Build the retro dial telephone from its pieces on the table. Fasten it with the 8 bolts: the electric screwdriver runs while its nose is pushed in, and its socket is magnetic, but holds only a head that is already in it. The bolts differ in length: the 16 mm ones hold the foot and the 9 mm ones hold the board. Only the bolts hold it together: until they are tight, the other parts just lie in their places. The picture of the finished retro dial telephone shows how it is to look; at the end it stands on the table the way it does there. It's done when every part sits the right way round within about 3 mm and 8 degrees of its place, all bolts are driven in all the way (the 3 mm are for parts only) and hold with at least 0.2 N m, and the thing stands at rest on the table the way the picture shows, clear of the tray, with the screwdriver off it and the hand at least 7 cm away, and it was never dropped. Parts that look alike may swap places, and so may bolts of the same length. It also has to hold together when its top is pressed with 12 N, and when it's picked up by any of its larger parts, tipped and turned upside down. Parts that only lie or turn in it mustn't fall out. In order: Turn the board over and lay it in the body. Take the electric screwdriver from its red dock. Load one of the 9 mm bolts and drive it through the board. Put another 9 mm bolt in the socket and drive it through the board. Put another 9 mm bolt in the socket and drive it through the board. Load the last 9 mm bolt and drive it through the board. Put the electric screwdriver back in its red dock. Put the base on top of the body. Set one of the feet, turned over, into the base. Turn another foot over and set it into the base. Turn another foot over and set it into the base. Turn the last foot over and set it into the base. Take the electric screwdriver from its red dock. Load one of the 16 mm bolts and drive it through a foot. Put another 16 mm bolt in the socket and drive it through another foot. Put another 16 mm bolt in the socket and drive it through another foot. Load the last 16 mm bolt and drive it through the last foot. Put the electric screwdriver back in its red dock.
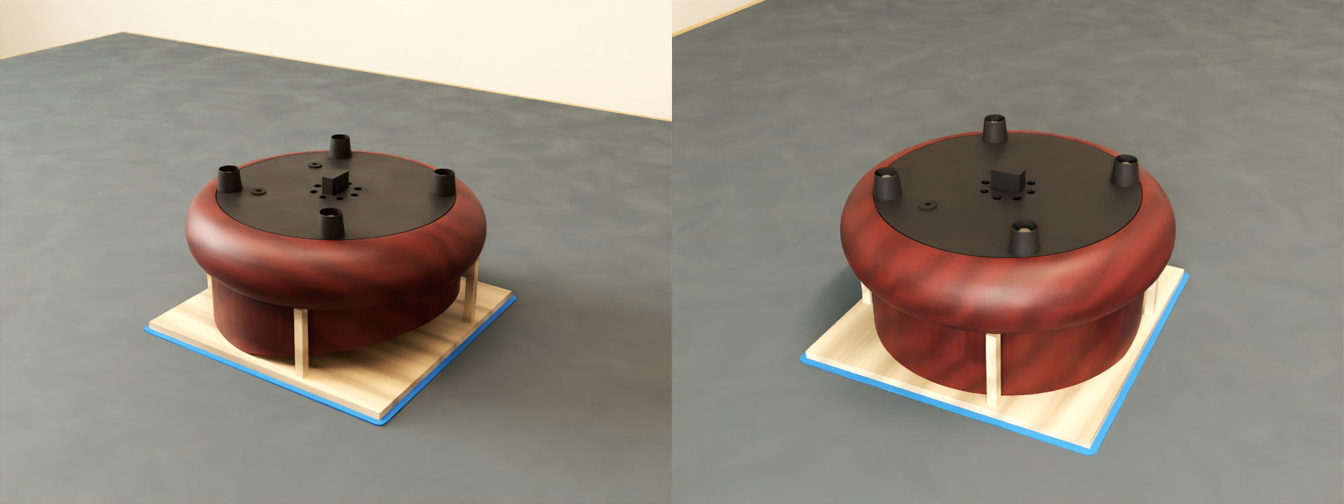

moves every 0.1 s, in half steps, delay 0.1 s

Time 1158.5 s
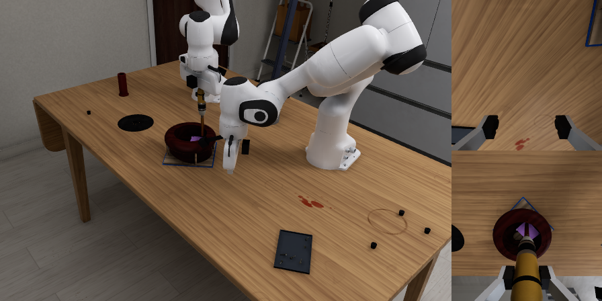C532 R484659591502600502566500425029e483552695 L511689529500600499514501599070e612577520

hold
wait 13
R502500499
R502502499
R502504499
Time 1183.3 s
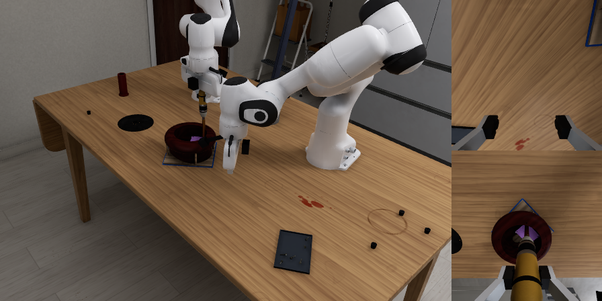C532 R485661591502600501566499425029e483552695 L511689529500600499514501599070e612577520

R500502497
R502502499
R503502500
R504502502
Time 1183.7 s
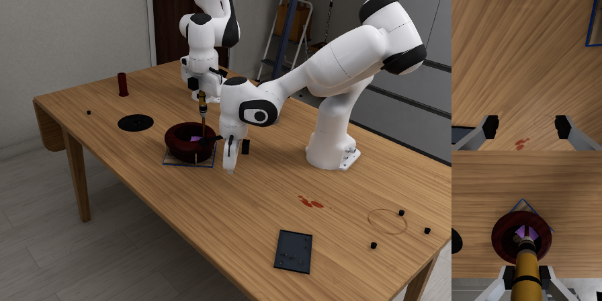C532 R485661591502600501566500425029e483552694 L511689529500600499514501599070e612577520

hold
R501500502
hold
R500500500
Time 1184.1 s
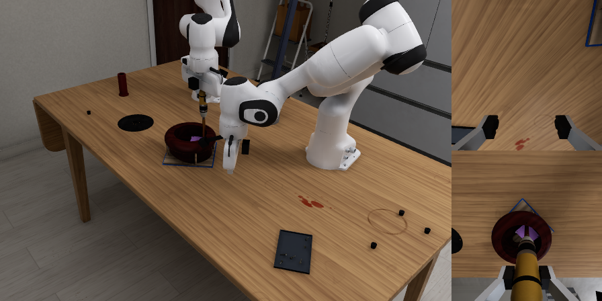C532 R485661591501600501566500425029e483552695 L511689529500600499514501599070e612577520

R500502500
hold
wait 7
R502502499
hold
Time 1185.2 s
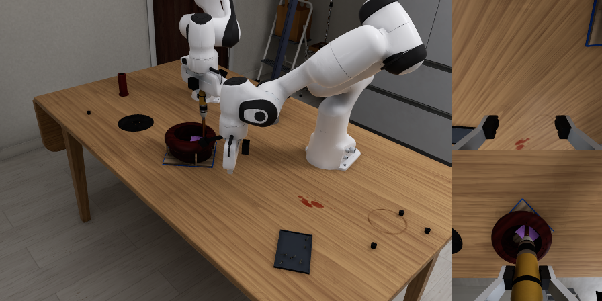C532 R485661591502600501566499425029e483552695 L511689529500600499514501599070e612577520

R503502498
R500502497
R499502498
R497502500
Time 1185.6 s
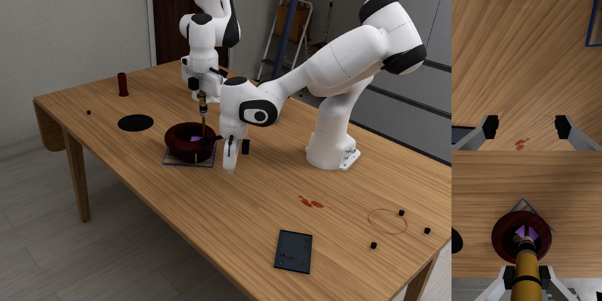C532 R485661591501600502566500425029e483552694 L511689529500600499514501599070e612577520

R498502504
hold
R502500503
R504500502
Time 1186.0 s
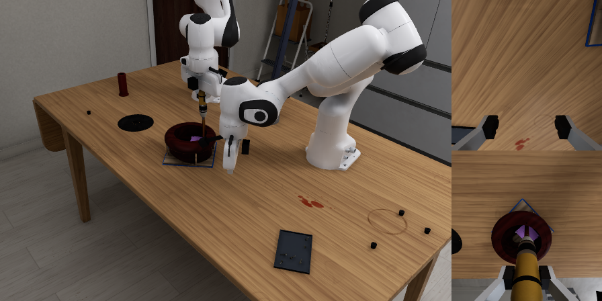C532 R485661591502600501566499425029e483552695 L511689529500600499514501599070e612577520

R506500501
R503502498
R502502496
R499500496
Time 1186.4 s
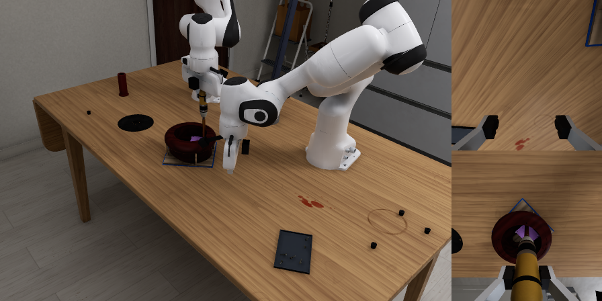C532 R485661591501600501566500425029e483552695 L511689529500600499514501599070e612577520

R499500498
R497500500
R497500502
R500500503
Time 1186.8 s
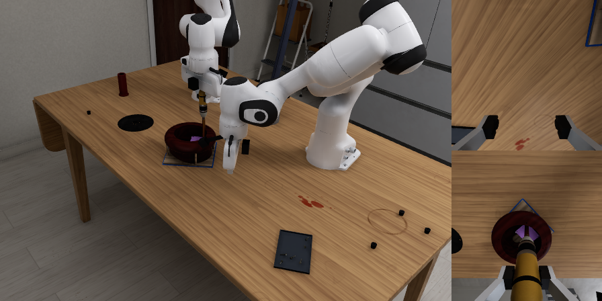C532 R485661591502600501566500425029e483552694 L511689529500600499514501599070e612577520

hold
R503500500
R502500499
hold
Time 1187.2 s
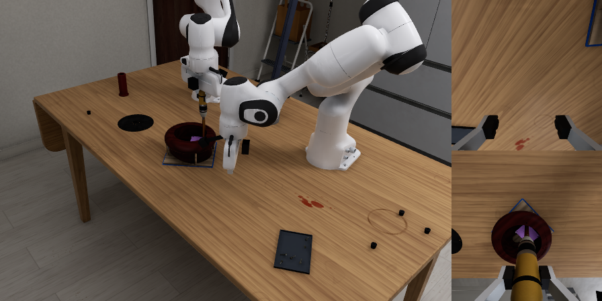C532 R485661591502600501566499425029e483552695 L511689529500600499514501599070e612577520

R502500499502500499500
hold
hold
hold
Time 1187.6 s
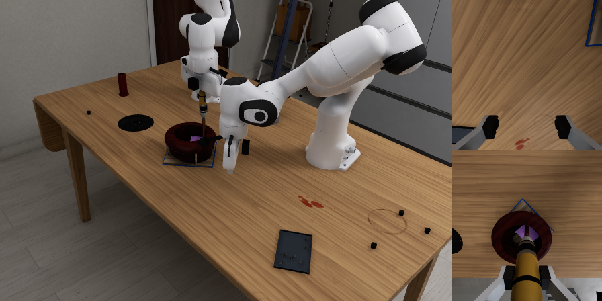C532 R485661591502600501566500425029e483552694 L511689529500600499514501599070e612577520

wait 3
R501500502
R502502503
R501502504
R498502504
R496502501
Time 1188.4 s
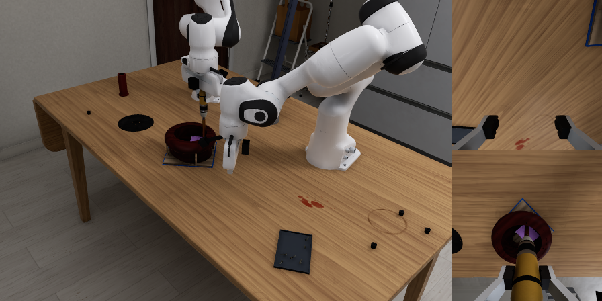C532 R485661591501600500566499425029e483552695 L511689529500600499514501599070e612577520

R498502497
R499500496
R502500496
R504500499
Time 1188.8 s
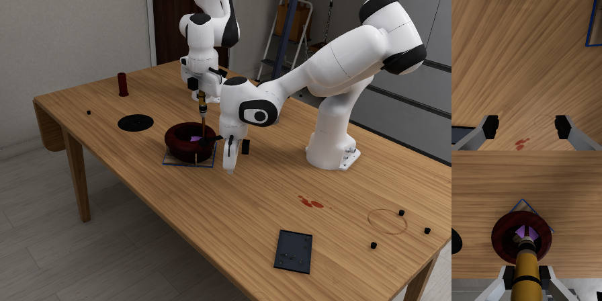C532 R485661591502600502566500425029e483552694 L511689529500600499514501599070e612577520

R506500501
R505500504
R502500506
R499500506
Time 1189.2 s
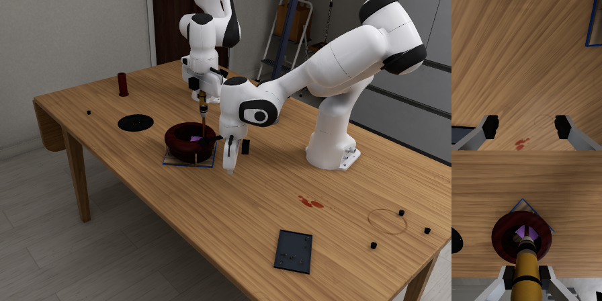C532 R485661591501600501566500425029e483552694 L511689529500600499514501599070e612577520

R497502502
R496502498
R498502497
hold
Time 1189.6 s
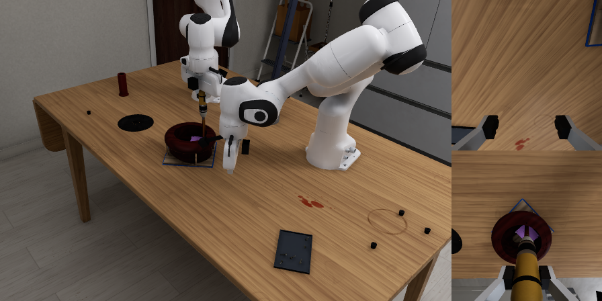C532 R485661591502600501566499425029e483552695 L511689529500600499514501599070e612577520

R502502499
R503500500
hold
R501502502
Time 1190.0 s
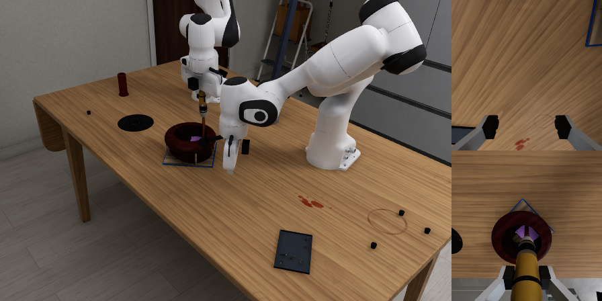C532 R485661591502600501566500425029e483552694 L511689529500600499514501599070e612577520

hold
hold
hold
hold
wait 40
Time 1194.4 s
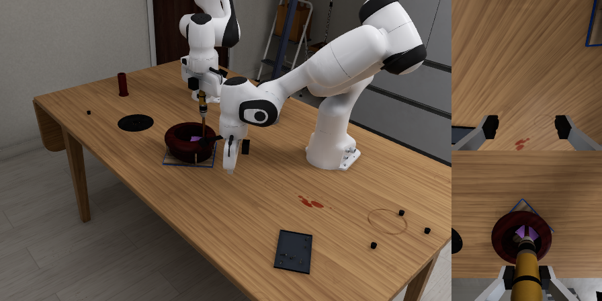C532 R485661591502600501566500425029e483552694 L511689529500600499514501599070e612577520

R500504500
R500508500
hold
R501508502
R500508500
R500506497
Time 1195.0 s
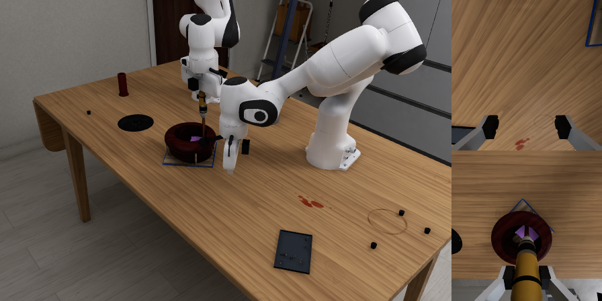C532 R485661591502600501566500425030e483552694 L511689529500600499514501599070e612577520

R500506497
R503508500
R504508502
R504506505
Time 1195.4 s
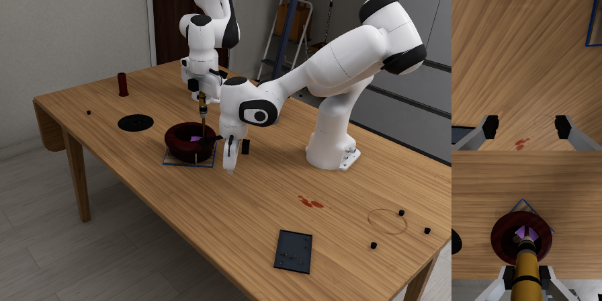C532 R485662591502600502566500425030e482552693 L511689529500600499514501599070e612577520

hold
R501508504
R497508502
hold
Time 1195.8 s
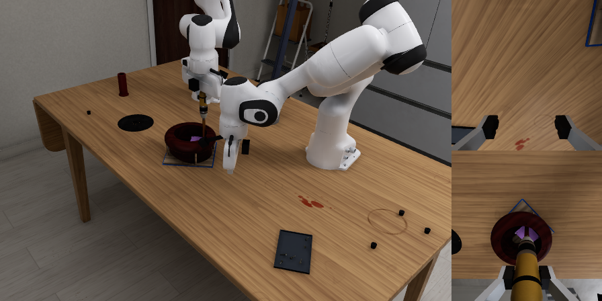C532 R485662591502600501566500425030e483552694 L511689529500600499514501599070e612577520

R496508501
R496508498
R498508497
R500508497
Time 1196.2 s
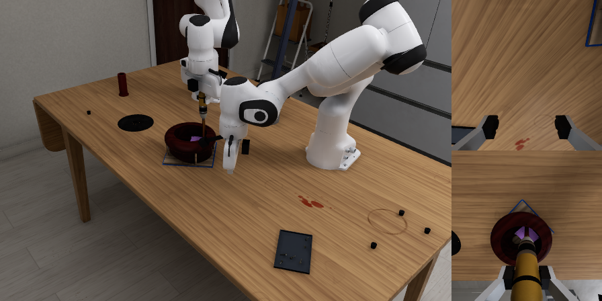C532 R485662591503600502566499425030e482552693 L511689529500600499514501599070e612577520

R502508499
R503506500
hold
R501506502
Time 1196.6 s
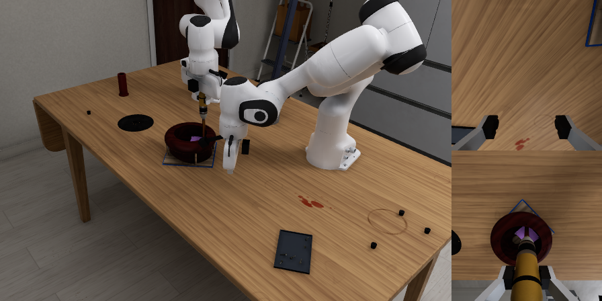C532 R485662591502600502566500425030e482552693 L511689529500600499514501599070e612577520

R498508501
hold
hold
hold
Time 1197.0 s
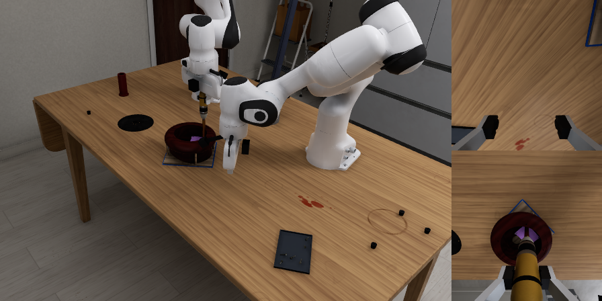C532 R485662591502600502566500425030e482552693 L511689529500600499514501599070e612577520

hold
hold
hold
hold
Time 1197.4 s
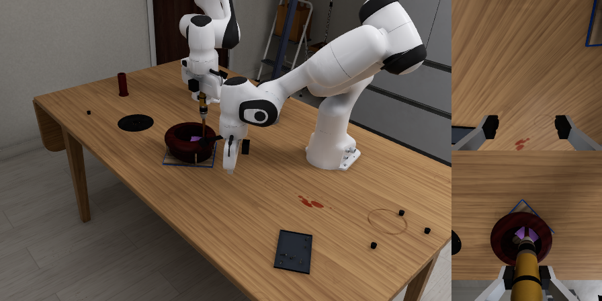C532 R485662591502600502566500425030e482552693 L511689529500600499514501599070e612577520

R498508501
hold
R497504500
R500502500
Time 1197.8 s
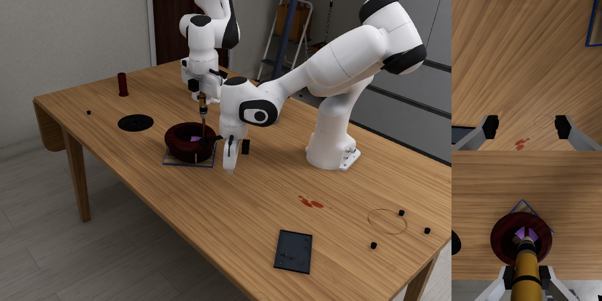C532 R485662591503600502566499425030e482552693 L511689529500600499514501599070e612577520

R500500500
R499498498
hold
hold
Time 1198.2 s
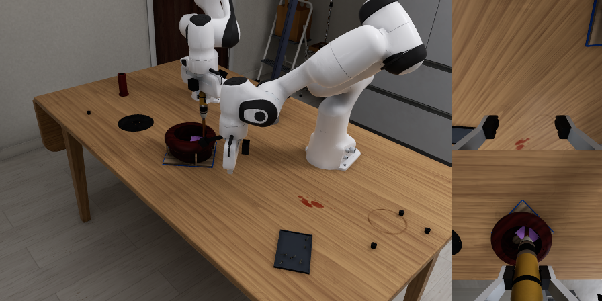C532 R485661591503600502566500425030e482552694 L511689529500600499514501599070e612577520

hold
hold
hold
hold
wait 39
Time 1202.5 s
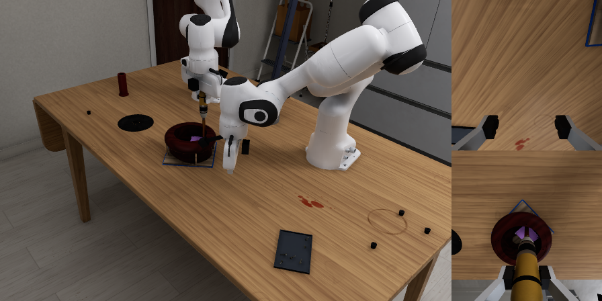C532 R485661591503600502566500425030e482552694 L511689529500600499514501599070e612577520

hold
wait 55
R497502500500500500500
hold
R500502500
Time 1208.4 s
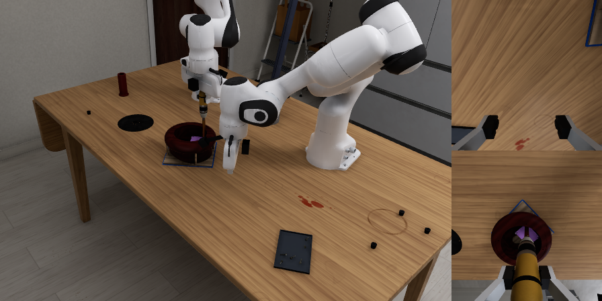C532 R485661591503600502566500425030e482552694 L511689529500600499514501599070e612577520

R500502500500500500500
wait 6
R500500500
hold
hold
hold
R500498500
hold
hold
hold
R500496500
hold
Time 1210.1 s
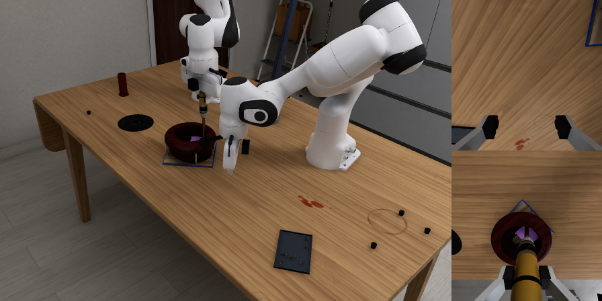C532 R485661591503600502566499425030e482552694 L511689529500600499514501599070e612577520

hold
hold
hold
hold
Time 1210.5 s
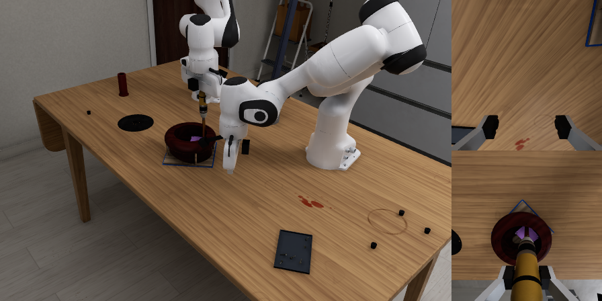C532 R485661591503600502566499425030e483552694 L511689529500600499514501599070e612577520

hold
hold
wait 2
R499494498
hold
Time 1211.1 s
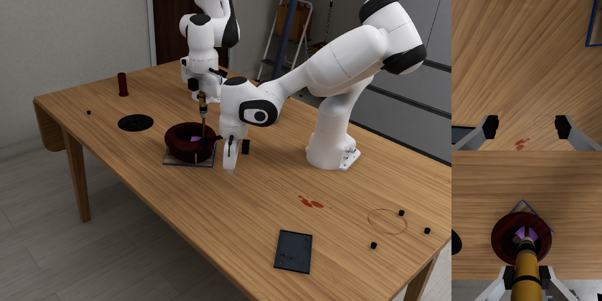C532 R485661591503600502566499425030e482552694 L511689529500600499514501599070e612577520

R500492500
R500492500
hold
R500496500
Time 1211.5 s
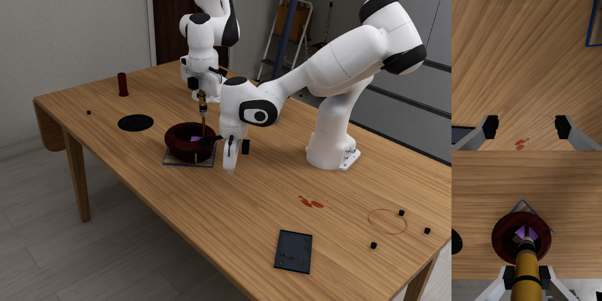C532 R485660591503600502566499425030e483552694 L511689529500600499514501599070e612577520

R500494500
hold
R500496500
R501496502
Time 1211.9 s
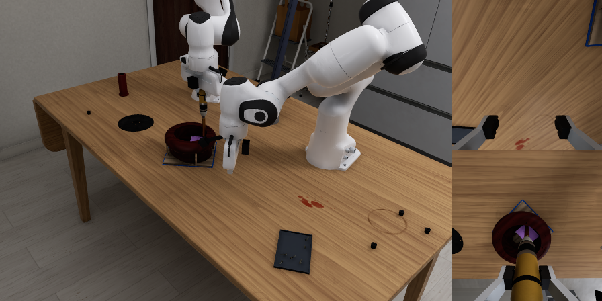C532 R485659591503600502566500425030e483552695 L511689529500600499514501599070e612577520

R501494502
R500494500
R500494500
hold
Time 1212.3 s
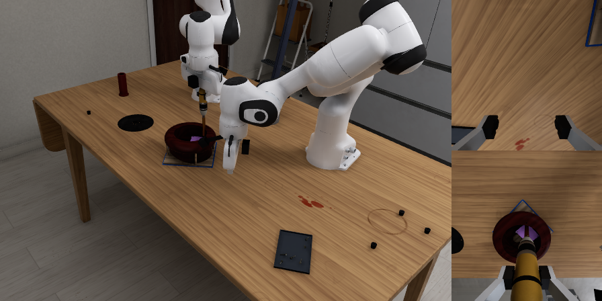C532 R485659591503600502566500425030e483552695 L511689529500600499514501599070e612577520

R500496500
R500496500
R500494500
hold
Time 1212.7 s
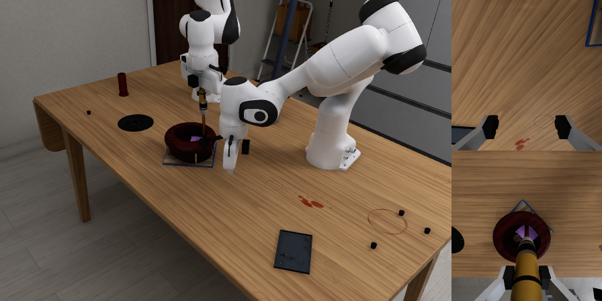C532 R485658591503600502566500425030e483552696 L511689529500600499514501599070e612577520

hold
R500498500
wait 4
R496498498
R491496494
